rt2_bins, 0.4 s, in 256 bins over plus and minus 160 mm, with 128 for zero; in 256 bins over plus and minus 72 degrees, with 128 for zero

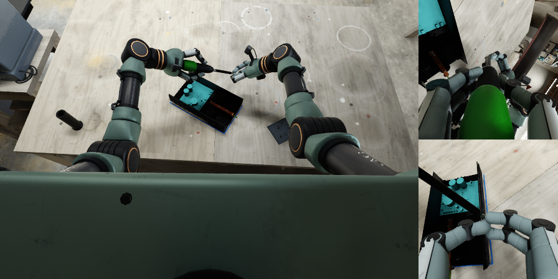R 661 -94 145, 30 62 -72, 81 -57 -15, 0, tips 0 -6 128, 12 4 130, -12 3 130. L 618 36 236, 29 -79 -55, 52 -35 78, 20, tips 0 21 145, 12 -16 146, -12 -17 146. Base. Camera 111 1 830, 36 0 -93, 1 -100 0

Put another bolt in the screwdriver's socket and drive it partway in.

0 128 129 129 128 128 128 255 128 128 128 128 128 128 128 128 128 128 128 127 126 135 133 245 128 128 128 128 128 128 128 128 128 128 128 128
